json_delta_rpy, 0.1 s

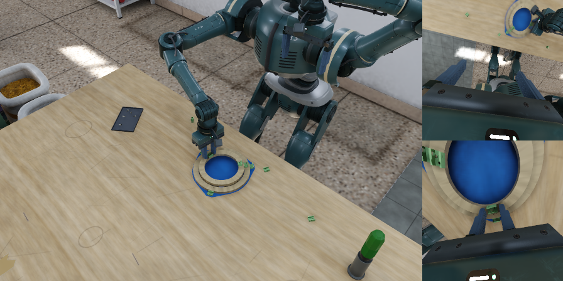R 445 -20 797, -1 0 -100, 99 -13 0, 30. L 285 207 1216, 0 0 -100, 0 -100 0, 110. Base. Camera 1043 619 1759, -48 -51 -72, -70 71 -3

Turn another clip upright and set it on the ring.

{"right": {"position": {"x": 0.0, "y": -0.1, "z": 1.1}}}
